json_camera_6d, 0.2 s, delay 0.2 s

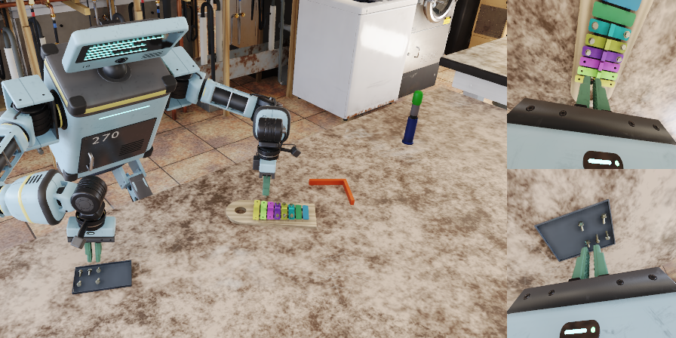R -417 229 1229, -14 81 57, -98 -3 -21, 10. L 40 67 1481, -5 88 48, -6 47 -88, 7. Base. Camera 915, 3 -85 -53
{"right": {"position": [-0.417, 0.229, 1.229], "rotation": [0.151, 0.590, -0.793, -0.978, -0.026, -0.206], "gripper": 0.010}, "left": {"position": [0.040, 0.067, 1.481], "rotation": [0.997, 0.071, -0.035, -0.065, 0.473, -0.879], "gripper": 0.007}, "base": [0.000, 0.000, 0.000]}

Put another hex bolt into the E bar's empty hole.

{"right": {"position": [-0.455, 0.259, 1.228], "rotation": [0.206, 0.519, -0.829, -0.961, -0.051, -0.271], "gripper": 0.010}, "left": {"position": [0.057, 0.081, 1.507], "rotation": [0.998, 0.051, -0.030, -0.052, 0.520, -0.852], "gripper": 0.000}, "base": [0.000, 0.000, 0.000]}
